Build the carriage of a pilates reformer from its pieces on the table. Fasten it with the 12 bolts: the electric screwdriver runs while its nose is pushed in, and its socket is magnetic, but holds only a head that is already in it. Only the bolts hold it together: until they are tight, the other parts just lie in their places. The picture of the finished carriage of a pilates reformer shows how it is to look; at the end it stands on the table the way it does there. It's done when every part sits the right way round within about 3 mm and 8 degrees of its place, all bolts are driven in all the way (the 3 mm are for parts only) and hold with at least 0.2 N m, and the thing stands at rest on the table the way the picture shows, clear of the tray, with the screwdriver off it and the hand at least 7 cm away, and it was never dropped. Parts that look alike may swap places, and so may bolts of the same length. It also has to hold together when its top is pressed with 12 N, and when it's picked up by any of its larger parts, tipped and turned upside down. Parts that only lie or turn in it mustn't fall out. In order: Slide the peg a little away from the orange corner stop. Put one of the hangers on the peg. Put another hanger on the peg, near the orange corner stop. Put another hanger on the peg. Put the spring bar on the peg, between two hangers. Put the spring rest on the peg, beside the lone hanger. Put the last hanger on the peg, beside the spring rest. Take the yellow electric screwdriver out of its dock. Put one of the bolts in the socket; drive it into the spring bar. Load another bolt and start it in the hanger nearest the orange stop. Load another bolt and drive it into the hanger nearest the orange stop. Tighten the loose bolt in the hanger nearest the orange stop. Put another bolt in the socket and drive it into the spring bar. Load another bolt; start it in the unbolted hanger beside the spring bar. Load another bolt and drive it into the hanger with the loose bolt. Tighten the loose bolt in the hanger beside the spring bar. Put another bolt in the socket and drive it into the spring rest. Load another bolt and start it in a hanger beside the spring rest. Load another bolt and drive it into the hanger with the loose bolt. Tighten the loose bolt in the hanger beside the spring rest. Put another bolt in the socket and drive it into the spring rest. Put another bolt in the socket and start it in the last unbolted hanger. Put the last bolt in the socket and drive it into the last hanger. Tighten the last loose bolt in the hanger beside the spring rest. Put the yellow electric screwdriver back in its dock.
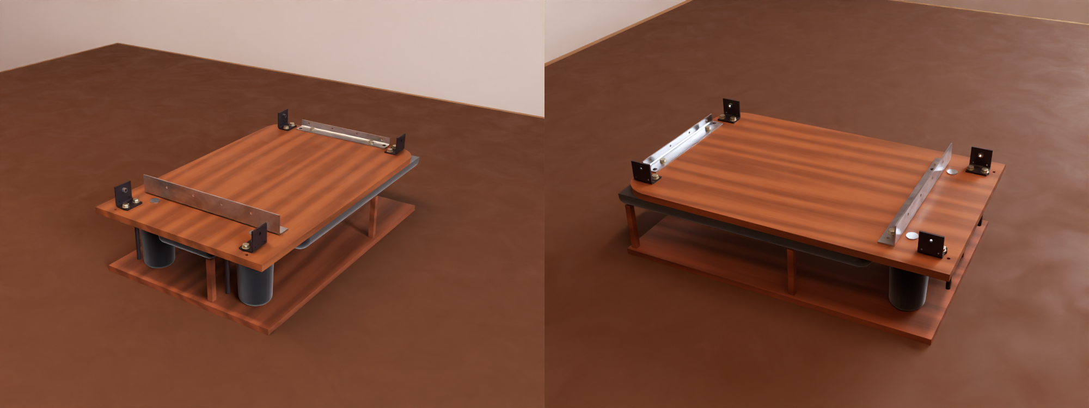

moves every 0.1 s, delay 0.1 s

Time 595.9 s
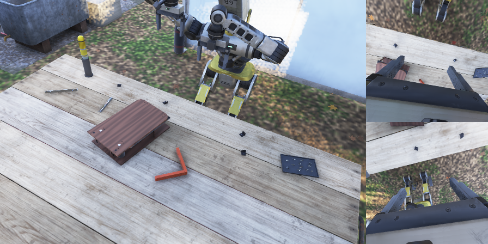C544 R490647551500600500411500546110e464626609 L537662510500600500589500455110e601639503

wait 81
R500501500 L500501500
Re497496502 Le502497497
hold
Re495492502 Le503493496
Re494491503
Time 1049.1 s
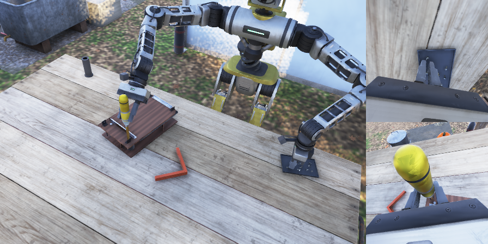C544 R452679433472564428407499536033e472627542 L623725421500600500540500592008e680643458

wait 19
R500500500
R500499500
R499499500
hold
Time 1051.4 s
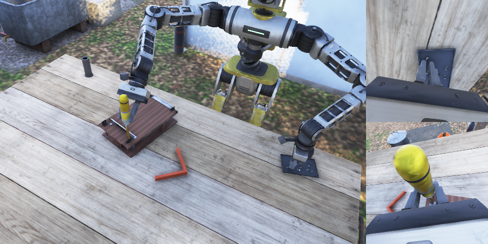C544 R452679433472564428407500536033e472627542 L624725421500600500540500592008e680643458

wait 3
R500500500
hold
hold
R500501500
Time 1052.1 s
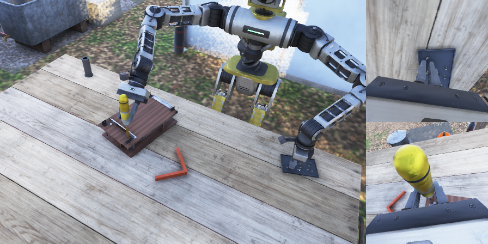C544 R452679433472564428407499536033e472627542 L624725421500600500540500592008e680643458

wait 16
R500500500
R500499500
hold
R500498499
hold
R500499499
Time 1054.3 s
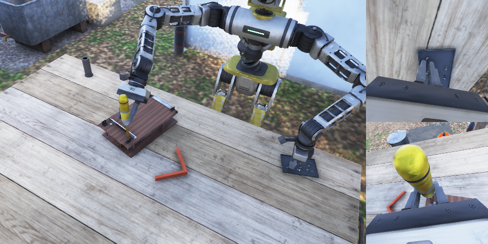C544 R452679433472564429407499536033e472627542 L623725421500600500540500592008e680643458

hold
R501500500
hold
R500501500
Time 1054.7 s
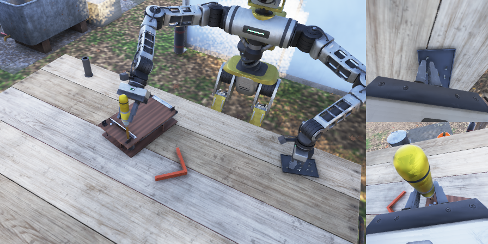C544 R452680433472564428407499536033e472627542 L623725421500600500540500592008e680643458

hold
hold
hold
hold
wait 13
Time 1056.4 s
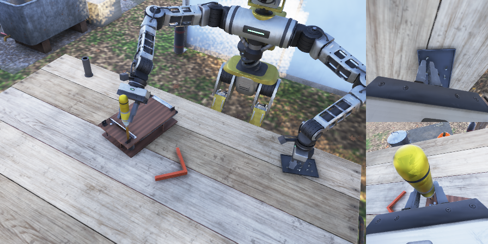C544 R452680433472564428407500536033e472628542 L624725421500600500540500592008e680643458

hold
hold
hold
hold
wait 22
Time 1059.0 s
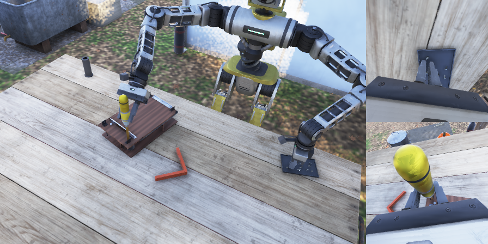C544 R452680433472564428407500536033e472628542 L624725421500600500540500592008e680643458

hold
hold
hold
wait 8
R500501500 L500500500500500500506
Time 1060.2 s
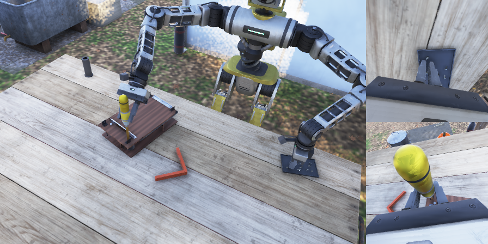C544 R452680433472564428407500536033e472628542 L624725421500600500540500592008e680643458

R500502500 L498501500500504500500
R500503500 L496504501500509500500
R500505500 L494506501500513500500e494499497
R500505500 L493506501500514500500
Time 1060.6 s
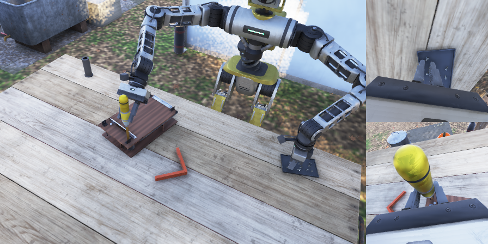C544 R452680433472564428407500536033e472628542 L623726421500600500546500589014e679644458

R500505499 L494505501500511500500
L498506501500505500503
L499505500
L500505500500500500495
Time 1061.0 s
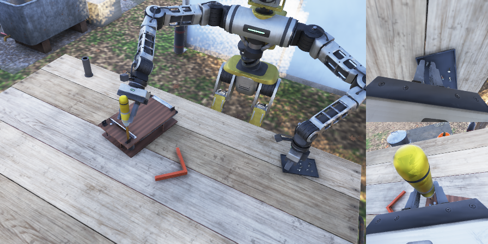C544 R452680433472564428407499536033e472627542 L621728422500600500559500581017e677644457

hold
hold
L499500500500500500505
L500500500500500500490
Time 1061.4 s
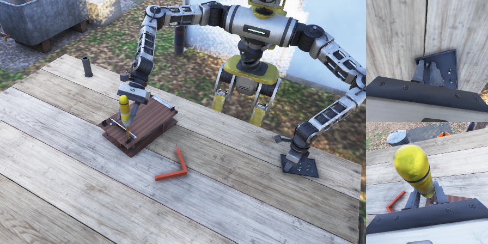C544 R452680433472564428407499536033e472627542 L621729422500600500559500581012e677644457

L500500499500500500496
R500502500
R500501500 L499501500500500500497
R500500500
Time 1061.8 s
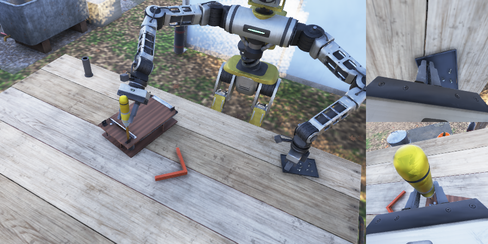C544 R452680433472564428407499536033e472627542 L621729422500600500559500581007e677644457

R500500500
hold
L500500500
L501498500
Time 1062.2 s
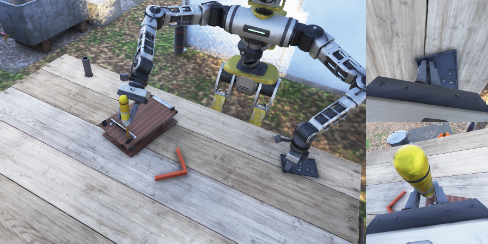C544 R452680433472564428407499536033e472627542 L621729422500600500559500581006e677644457

L502498501
L503499505
L503500506
L501502503
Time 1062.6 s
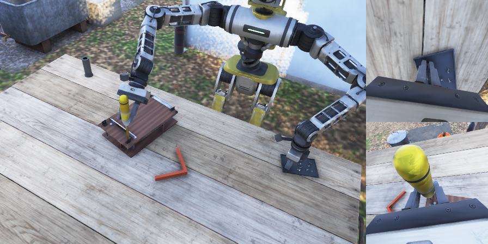C544 R452680433472564428407499536033e472627542 L622729423500600500559500581006e678644458

L500502501
L500501500500500500505
L500500500500500500504
hold
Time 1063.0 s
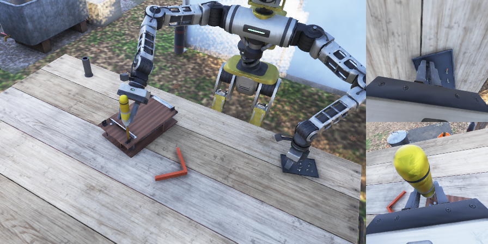C544 R452680433472564428407499536033e472627542 L622729424500600500559500581010e678644458

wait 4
L502500499
L504500497
L506500496
L505500496
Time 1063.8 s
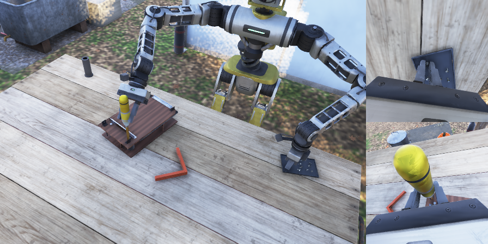C544 R452680433472564428407499536033e472627542 L623729423500600500559500581010e679644458

L504501497
L502502499
L500502500
hold
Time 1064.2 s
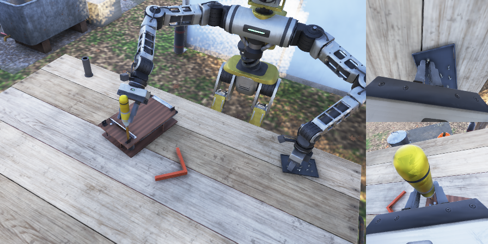C544 R452680433472564428407499536033e472627542 L624730422500600500559500581010e679644458

hold
L500502500500500500496
hold
hold
hold
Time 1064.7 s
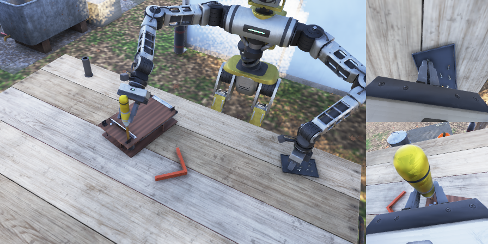C544 R452680433472564428407499536033e472627542 L624730422500600500559500581003e679644458

hold
hold
L499502500500500500495
hold
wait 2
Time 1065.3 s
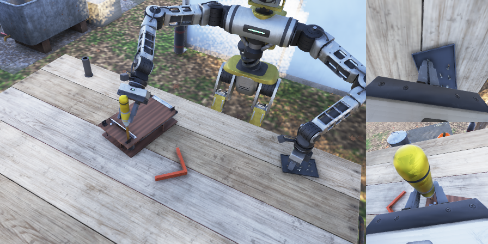C544 R452680433472564428407499536033e472627542 L624730422500600500559500581002e679644458

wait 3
L500498500
L500492500
L499485499
L499483499
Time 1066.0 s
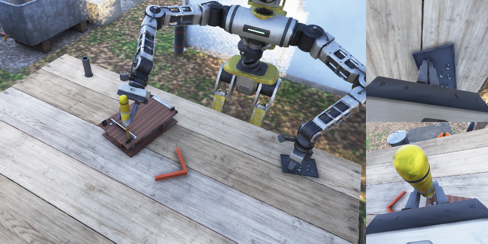C544 R452680433472564428407499536033e472627542 L624727422500600500559500581002e680643458

L500487499
hold
hold
hold
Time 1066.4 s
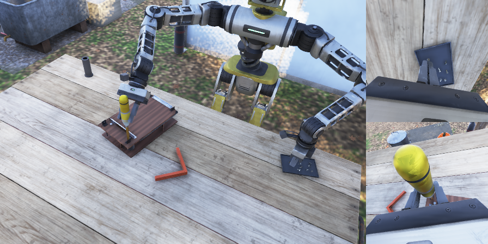C544 R452680433472564428407499536033e472627542 L624723422500600500559500581002e681642459

hold
hold
hold
hold
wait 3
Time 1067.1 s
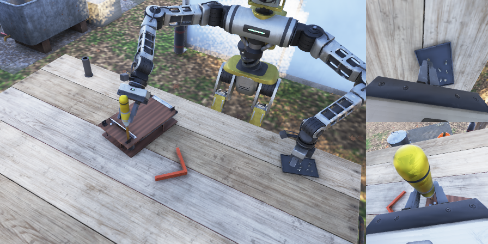C544 R452680433472564428407499536033e472627542 L624723422500600500559500581002e681642459

hold
hold
hold
hold
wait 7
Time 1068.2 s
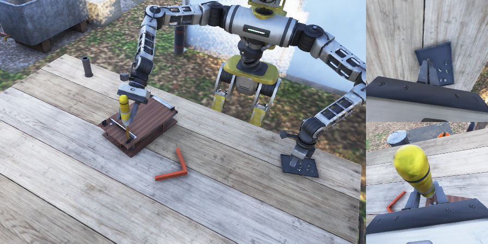C544 R452680433472564428407499536033e472627542 L624723422500600500559500581002e681642459

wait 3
R500500500500498499500
R500500499500496499500
R500499499500496500500
R501498500
